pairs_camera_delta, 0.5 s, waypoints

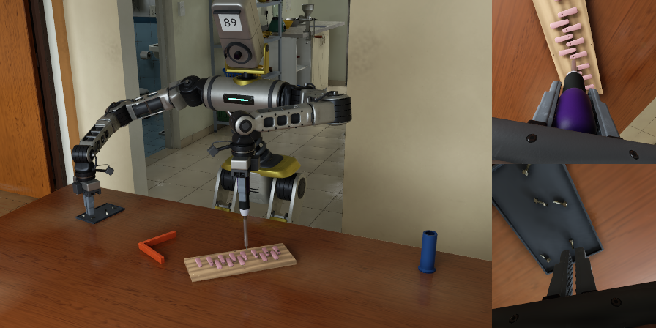R -544 163 1979, 2 94 33, 66 23 -71, 6. L -5 85 1606, 3 94 33, 20 -33 92, 34. Base. Camera 829, -2 -94 -33

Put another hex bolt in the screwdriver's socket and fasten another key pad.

R: position x=+1 y=+20 z=+9 rotation rx=+0.1 ry=+2.1 rz=+0.7 grip=+2 | L: position x=+0 y=-1 z=+0 grip=-10 | base forward=+0 left=+0 turn_left=+0.0
